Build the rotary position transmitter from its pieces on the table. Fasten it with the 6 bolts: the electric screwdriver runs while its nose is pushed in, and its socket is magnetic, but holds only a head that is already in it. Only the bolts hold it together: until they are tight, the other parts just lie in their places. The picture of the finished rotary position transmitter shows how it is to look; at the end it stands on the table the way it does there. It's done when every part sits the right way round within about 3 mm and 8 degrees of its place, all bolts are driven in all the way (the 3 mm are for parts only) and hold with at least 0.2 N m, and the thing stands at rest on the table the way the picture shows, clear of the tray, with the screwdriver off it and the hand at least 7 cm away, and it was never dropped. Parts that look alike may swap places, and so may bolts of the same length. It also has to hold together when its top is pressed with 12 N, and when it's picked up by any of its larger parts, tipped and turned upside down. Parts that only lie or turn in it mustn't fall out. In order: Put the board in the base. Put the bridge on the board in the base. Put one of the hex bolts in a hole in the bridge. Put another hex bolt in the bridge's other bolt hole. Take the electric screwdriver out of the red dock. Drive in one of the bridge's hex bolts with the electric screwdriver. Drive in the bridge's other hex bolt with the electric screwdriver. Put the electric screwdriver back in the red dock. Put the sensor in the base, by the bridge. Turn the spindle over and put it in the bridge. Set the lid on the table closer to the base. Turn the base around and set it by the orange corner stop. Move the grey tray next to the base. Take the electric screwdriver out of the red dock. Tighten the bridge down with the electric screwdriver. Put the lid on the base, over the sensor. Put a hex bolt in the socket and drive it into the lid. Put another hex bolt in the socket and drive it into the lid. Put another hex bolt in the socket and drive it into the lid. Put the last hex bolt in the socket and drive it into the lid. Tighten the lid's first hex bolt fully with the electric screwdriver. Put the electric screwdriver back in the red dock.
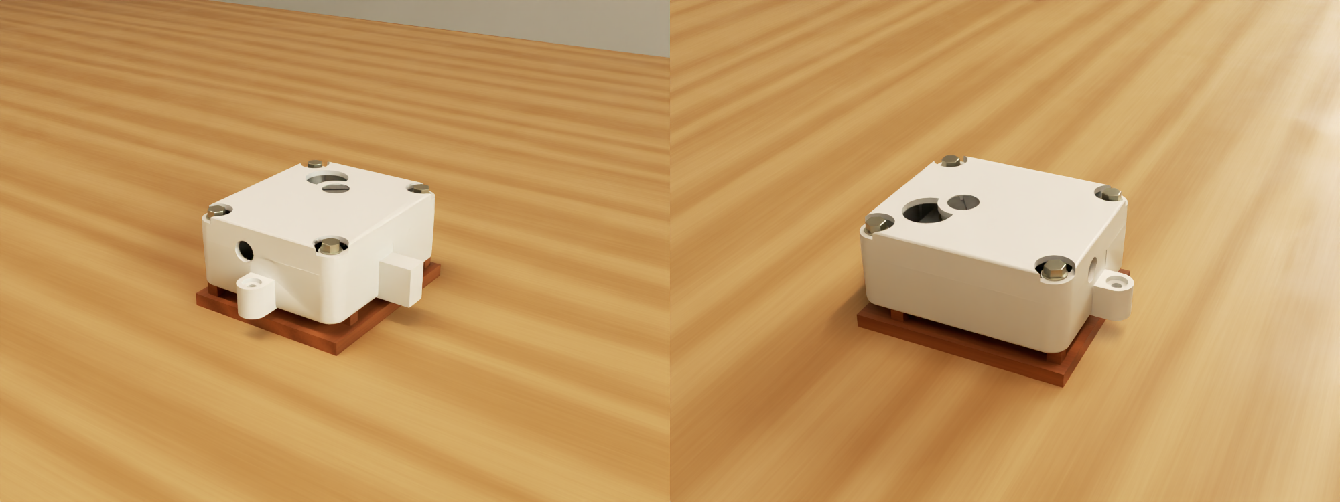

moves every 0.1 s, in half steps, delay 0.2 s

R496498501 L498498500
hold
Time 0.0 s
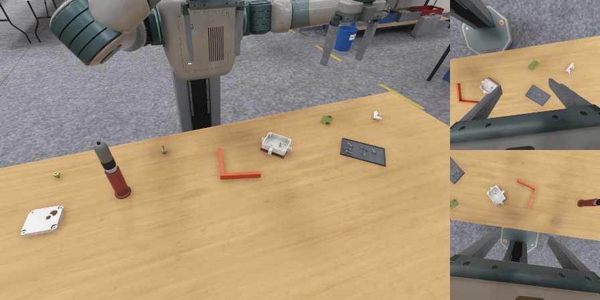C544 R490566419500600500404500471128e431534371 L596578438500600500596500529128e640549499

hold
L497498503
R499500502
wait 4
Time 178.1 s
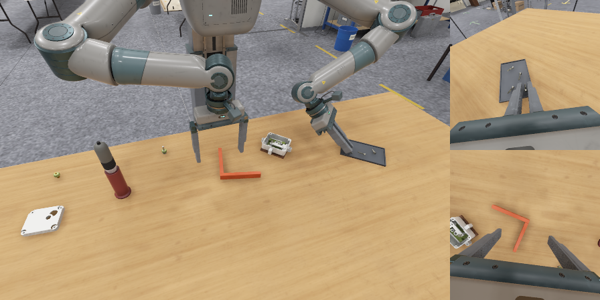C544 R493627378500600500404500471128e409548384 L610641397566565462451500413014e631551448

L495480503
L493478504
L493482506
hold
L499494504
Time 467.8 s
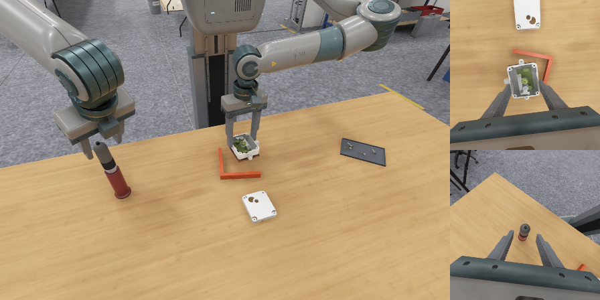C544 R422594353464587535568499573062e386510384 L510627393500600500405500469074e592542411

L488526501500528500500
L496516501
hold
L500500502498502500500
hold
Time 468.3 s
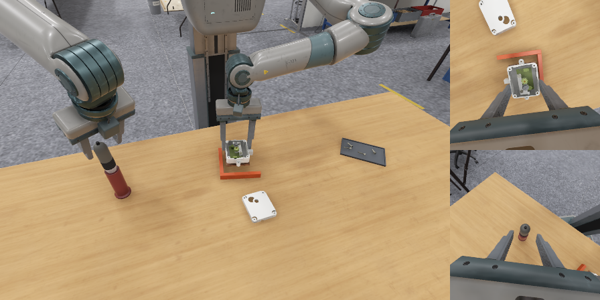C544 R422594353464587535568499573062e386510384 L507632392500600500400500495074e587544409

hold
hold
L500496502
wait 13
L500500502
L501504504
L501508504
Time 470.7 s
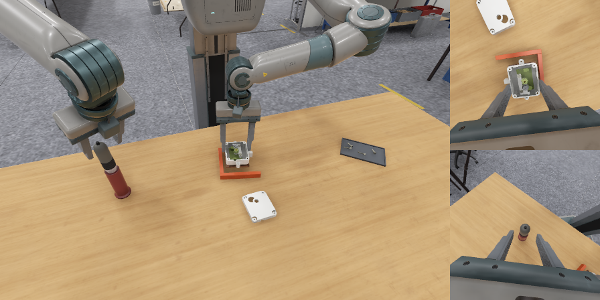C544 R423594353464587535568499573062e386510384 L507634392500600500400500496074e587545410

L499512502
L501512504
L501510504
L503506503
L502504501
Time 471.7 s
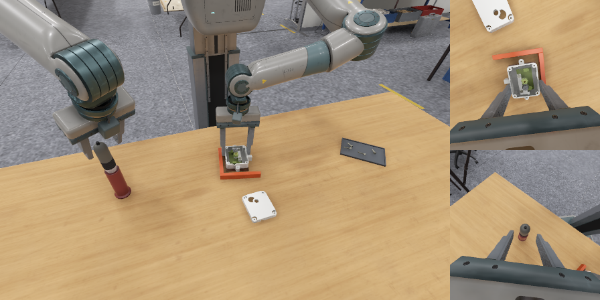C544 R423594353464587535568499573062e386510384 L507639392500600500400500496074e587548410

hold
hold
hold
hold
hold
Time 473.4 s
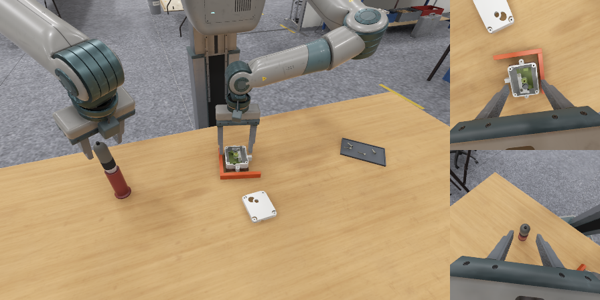C544 R423594353464587535568499573062e386510384 L507636392500600500400500496088e587547410

L501484504
hold
hold
hold
hold
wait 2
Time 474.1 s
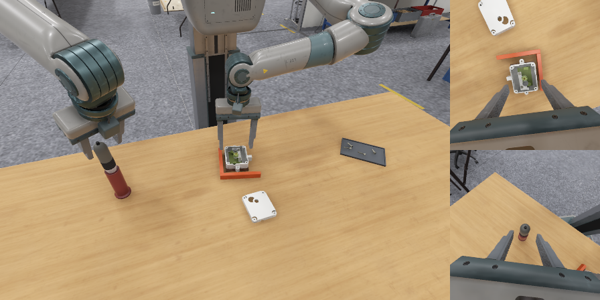C544 R423594353464587535568499573062e386510384 L507632392500600500400500496088e587544409

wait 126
L505490503500500500530
L513470503
L531452503500496500500
L563446506500490500500
L593452509500484500500
L615466510500476500500
L626482512500468500500
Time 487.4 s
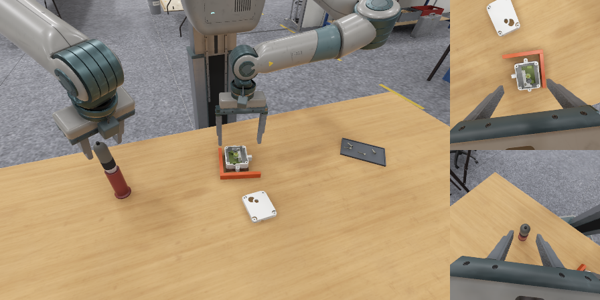C544 R422594353464587535568499573062e386510384 L509627393500600500400500495118e592540410

L632492510500462500500
L632498510500458500500
L632500510500458500500e604490568
L632500510502458500500
L634502512502458500500
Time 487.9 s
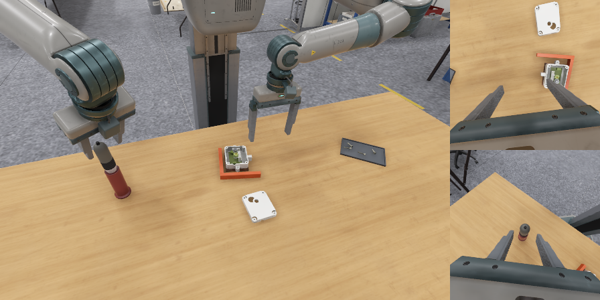C544 R423594353464587535568499573062e386510384 L534621394500600499403500474118e616536421

L634502512502458500500
L632502512500458500500
L630502511500460500500
L630500511500458500500e569488583
L632500510500458500500
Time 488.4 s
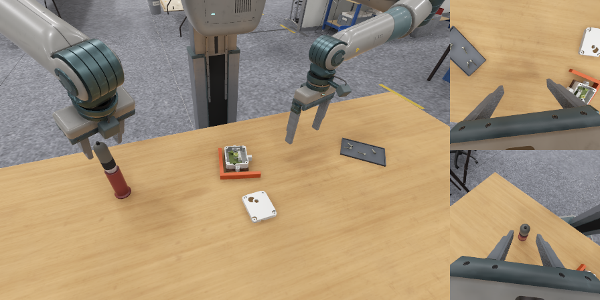C544 R423594353464587535568499573062e385511384 L565622396499600500418500443118e636535438

L634500510500458498500
L634502510500460498500
L632504510500462498500
L624510510500466500500e534492568
L609516509500472500500
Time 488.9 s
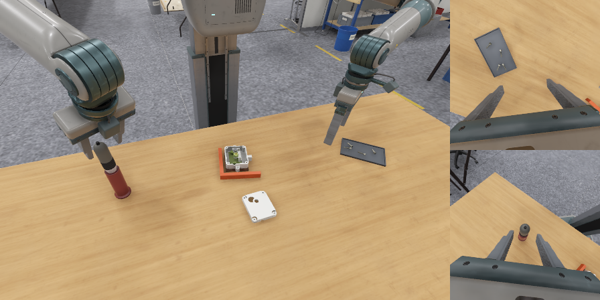C544 R423594353464587535568499573062e385511384 L590622397499600500436499423118e650532456

L593524509500480500500
L576534507500486498500
L559538507500492498500
L538540505
L522534505
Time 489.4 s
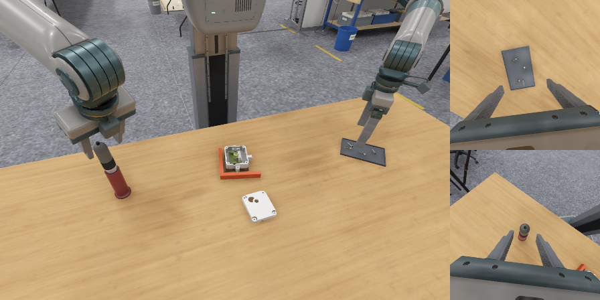C544 R423594353464587535568499573062e386510384 L613626399499600500454499411118e656532469

L509522504
hold
hold
hold
L498498500500498500500
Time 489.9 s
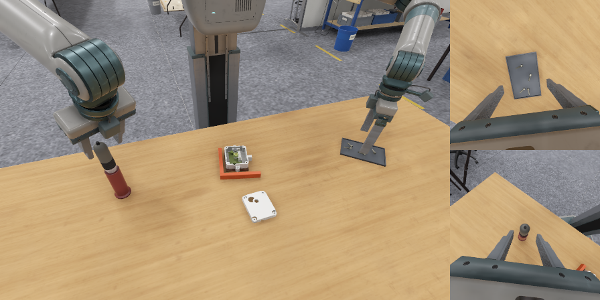C544 R423594353464587535568499573062e386510384 L620633400500600500457500410118e657535471

hold
L500498502
L500498502
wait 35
L500500502
L508514498
L517532494
L519546494
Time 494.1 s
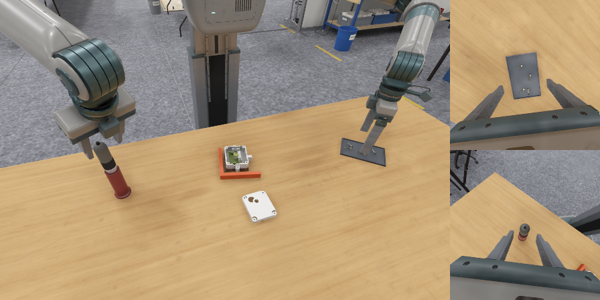C544 R423594353464587535568499573062e386510384 L620633399500600500457500410118e657535471

L515552494
L508546498
L504536499
L500522502
hold
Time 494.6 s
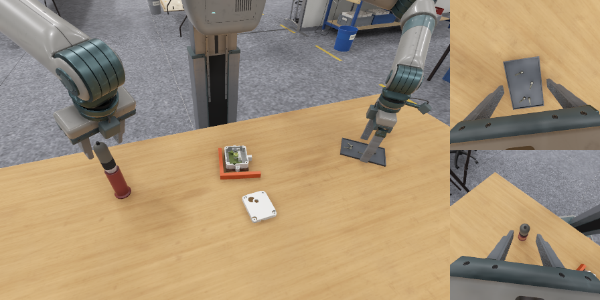C544 R423594353464587535568499573062e386510384 L623643398499600500457500410118e655539469

hold
hold
L500498502500500500460
L500498502500500500460
L500498502500500500460
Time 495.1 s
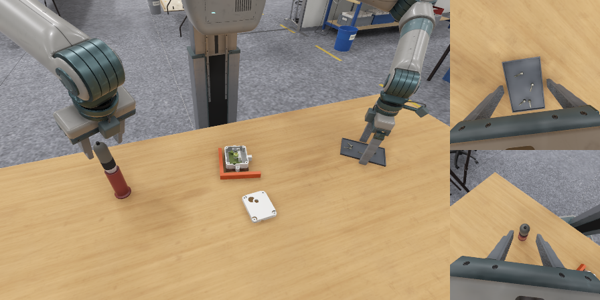C544 R423594353464587535568499573062e385510384 L623645398500600500457500410116e655541469

L500498502500500500490
L500498502500500500490
L500498502500500500490
hold
hold
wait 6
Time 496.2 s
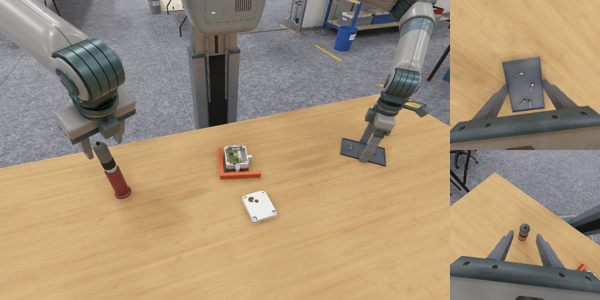C544 R423594353464587535568499573062e386510384 L623645398499600500457500410096e655541469

hold
hold
hold
hold
hold
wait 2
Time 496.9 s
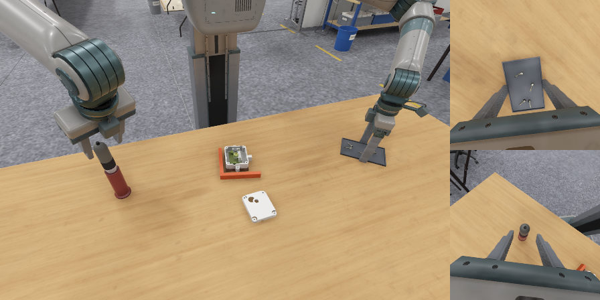C544 R423594353464587535568499573062e386510384 L623645398500600500457500410096e655541469

hold
L499496502
L500480500e501486496
L498458500
L485434499
L467414499498498499500
L442420497498494500500
L422432493500490500500
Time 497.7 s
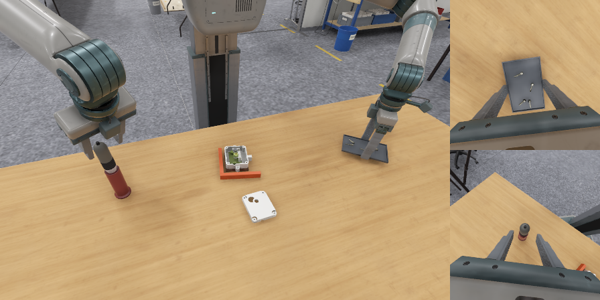C544 R423594353464587535568499573062e385510384 L623639398500600500457500410096e655538469

L408452493500486500500
L401464490500484500500e475496444
L399474491500482500500
L398480493500482500500
L397482491500482500500
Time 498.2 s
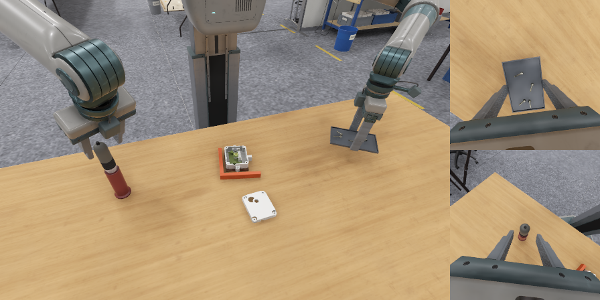C544 R423594353464587535568499573062e385510384 L608629397500600500464500407096e654535464

L397482491500482502500
L399482489500482502500
L401484490500482502500e452510435
L402486492500482500500
L402486492498482500500
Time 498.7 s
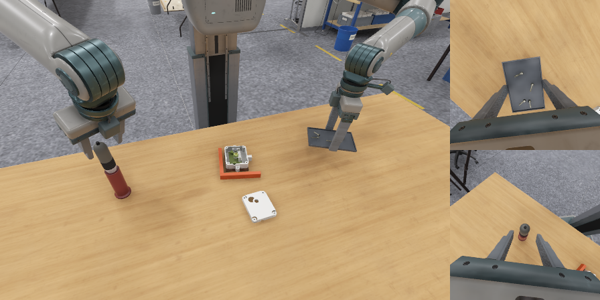C544 R423594353464587535568499573062e385510384 L584626394500600500479500402096e646537451

L402484492498482500500
L402484492500482500500e440510436
L401484490500482502500
L401488490500484502500
L406496491499486502500
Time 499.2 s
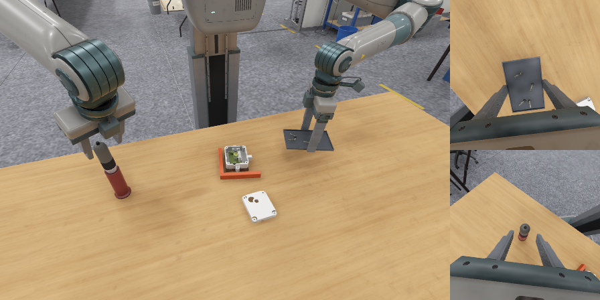C544 R423594353464587535568499573062e385510384 L564625392500600500493500400096e635540438

L410504494498488500500
L425516497500490500500e441522456
L442524499
L463528500
L480526503
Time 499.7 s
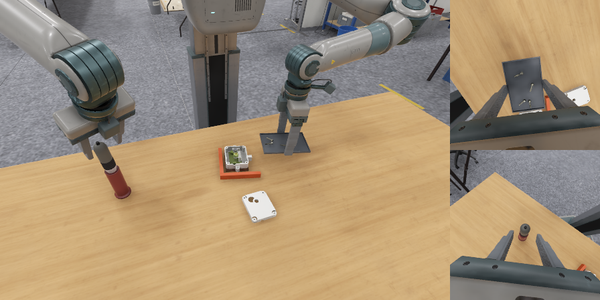C544 R423594353464587535568499573062e385510384 L546626390500600500502500400096e621544427

L493516504
L499506502
hold
hold
hold
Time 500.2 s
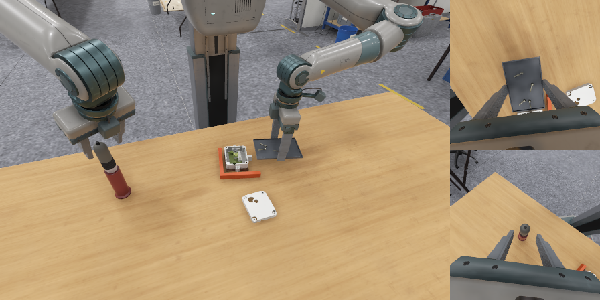C544 R423594353464587535568499573062e385510384 L541632390500600500503500400096e617548425

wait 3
L501496504
L501500504500498500500
L500504502
L500506502
L500506502
L501508504
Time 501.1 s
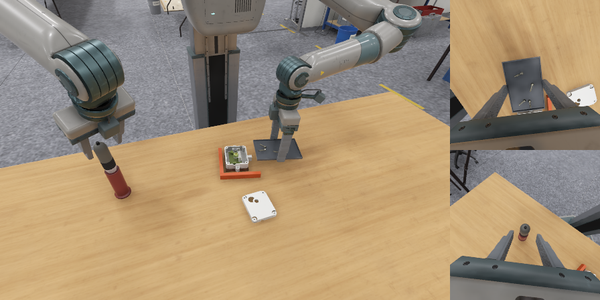C544 R423594353464587535568499573062e385510384 L541633390500600501504501400096e617548425

L501506504
L501506504
L501506504
L501508504
L500508502498500500500
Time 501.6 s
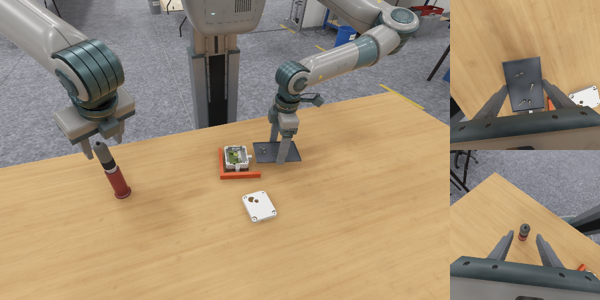C544 R423594353464587535568499573062e385510384 L541636390500600501504501400096e616550425

L500508502
L500506502
L501506504500498500500
L501506504
L501506504
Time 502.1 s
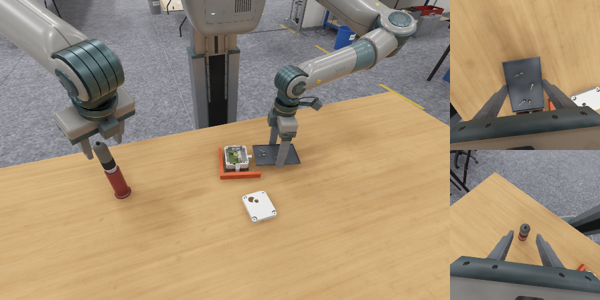C544 R423594353464587535568499573062e385510384 L541639390500600500504500400096e616552425

L502506501
L502506501
L502508501
L501508504
L501504504
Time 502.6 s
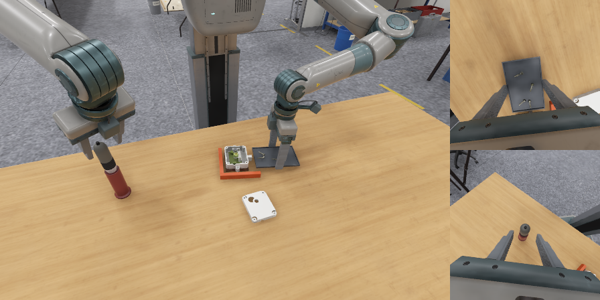C544 R423594353464587535568499573062e385510384 L541642390500600500505500400096e615554426

L501500504
L500498502
L500500502
L500500502
L500500502
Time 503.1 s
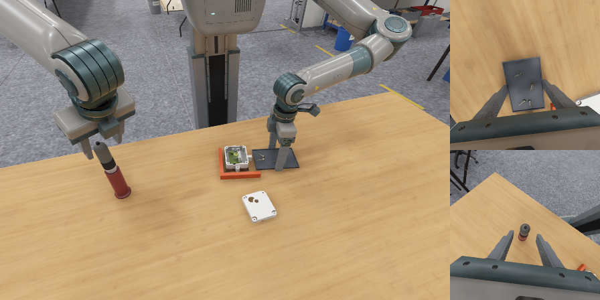C544 R423594353464587535568499573062e385510384 L541644390500600500505500400096e615555426

L500498502
L500492502
hold
hold
hold
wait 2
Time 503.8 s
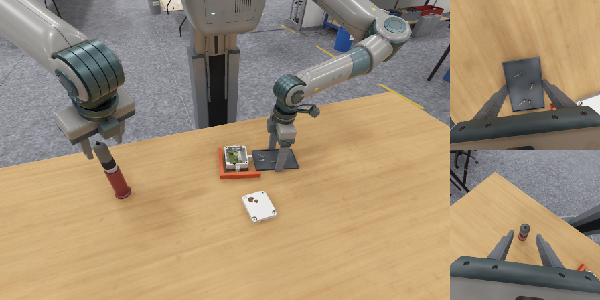C544 R423594353464587535568499573062e385510384 L541645390500600500505500400096e615556426

hold
hold
L502498501500500500514
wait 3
L501496504
L500486502
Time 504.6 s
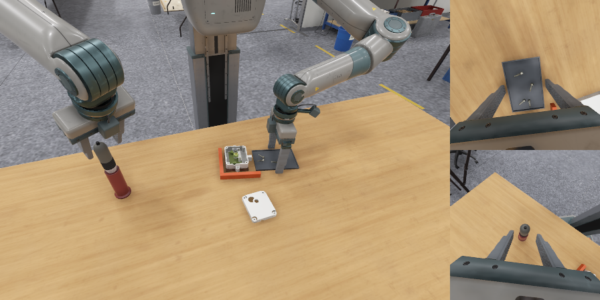C544 R422594353464587535568499573062e385510384 L541645390500600500505500400110e615556426

L499474502
L499460502
L499452502
L500446502
L500452502
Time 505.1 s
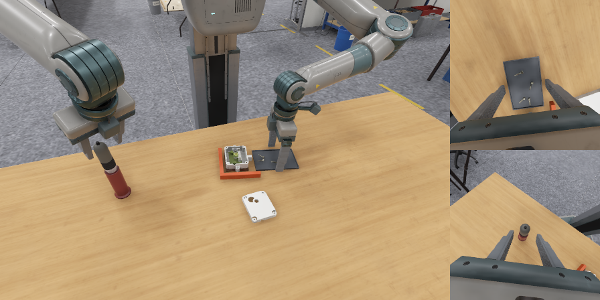C544 R423594353464587535568499573062e385510384 L541642390500600500505500400110e615554426

L500468502
hold
hold
hold
hold
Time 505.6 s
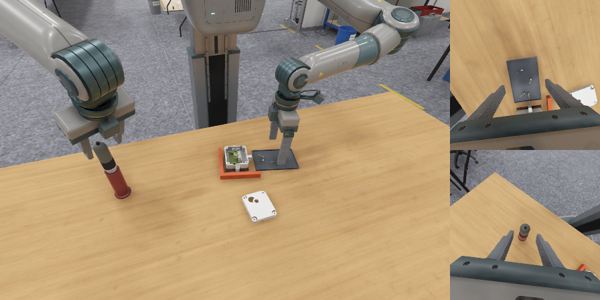C544 R423594353464587535568499573062e385510384 L541634390500600500505500400110e616550425

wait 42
L501498504498500500505
L500496502499482504500
L500494502500458510497
L500492502502436516500
L501494504503428520500
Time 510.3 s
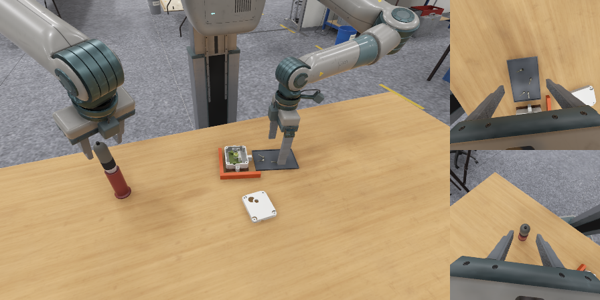C544 R422594353464587535568499573062e385510384 L540633390499600500507500400115e617550425

L503494503505424519500e533524535
L503496503507424521500
L502496501511424520500
L502496501513426520500
L500496502515426519500
